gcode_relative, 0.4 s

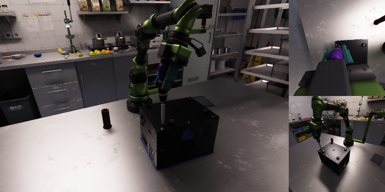R 473 -115 340, 2 -39 -92, -100 0 -2, 34. Camera 886 -369 524, -83 38 -42, 43 90 -3

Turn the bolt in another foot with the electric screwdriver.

G91 G1 X-0.2 Y0.4 Z-5.3 A0.0 B0.0 C0.0 S0.2
